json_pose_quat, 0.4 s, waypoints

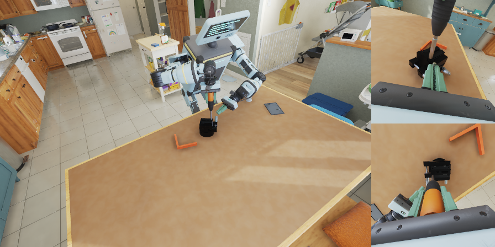R 488 -272 1010, 0 0 -100, -50 -87 0, 36. L 480 -205 889, 0 -93 -37, -100 0 0, 3. Base. Camera 1274 -815 1617, -71 32 -63, 48 87 -11
{"right": {"position": [0.488, -0.272, 1.010], "rotation": [0.002, -0.966, 0.258, -0.001], "gripper": 0.036}, "left": {"position": [0.480, -0.205, 0.889], "rotation": [0.396, 0.583, -0.588, 0.397], "gripper": 0.003}, "base": [0.000, 0.000, 0.000]}

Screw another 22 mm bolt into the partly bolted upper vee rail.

{"right": {"position": [0.488, -0.272, 1.005], "rotation": [0.001, -0.965, 0.261, -0.002], "gripper": 0.000}, "left": {"position": [0.480, -0.204, 0.889], "rotation": [0.396, 0.583, -0.588, 0.396], "gripper": 0.000}}
